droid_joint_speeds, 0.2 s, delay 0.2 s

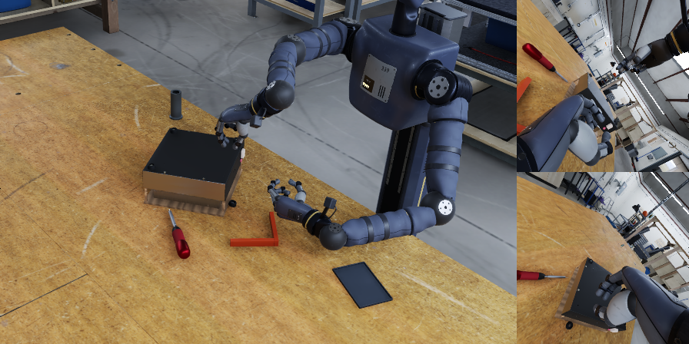R joints 99 -16 -96 37 59 -109 98, 649 11 248, -2 -17 -98, 56 -82 13, 14, tips 15 32 124, 23 61 125, 6 61 125, -10 40 66, -21 39 59. L joints 26 32 -31 75 140 -63 -2, 518 95 132, -45 -88 17, -89 46 0, 10, tips 18 -30 112, 17 -67 116, 6 -43 81, -10 -40 66, -21 -39 60. Torso joints 629. Base. Camera 1475 1273 1152, -49 -67 -55, -83 56 6

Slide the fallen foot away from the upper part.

[0.00, 0.00, 0.00, 0.00, 0.00, 0.00, 0.00, 0.86, 0.000, 0.000, 0.000, 0.000, 0.000, 0.000, 0.000, 0.000, 0.000, 0.000, 0.000, 0.000, 0.000, 0.000, 0.000, 0.00, 0.00, 0.00, 0.00, 0.00, 0.00, 0.00, 0.00, -0.009, 0.001, 0.004, -0.001, 0.007, 0.006, 0.008, -0.038, -0.001, 0.000, 0.000, 0.000, 0.000, 0.000, 0.000, 0.000, 0.000, 0.000, 0.00]
